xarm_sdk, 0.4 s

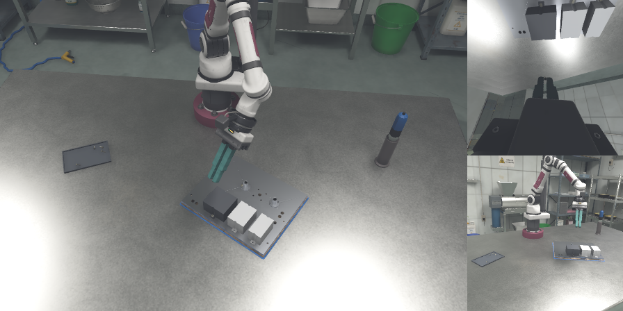R 451 59 205, 47 -37 -80, 64 77 2, 6. Camera 1034 167 965, -65 -7 -76, -10 99 0
arm.set_servo_cartesian([451.0, 59.2, 204.7, 178.3, 36.7, 139.5])
arm.set_gripper_position(66)

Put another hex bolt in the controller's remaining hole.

arm.set_servo_cartesian([481.1, 79.4, 194.9, 177.2, 17.1, 143.9])
arm.set_gripper_position(1)
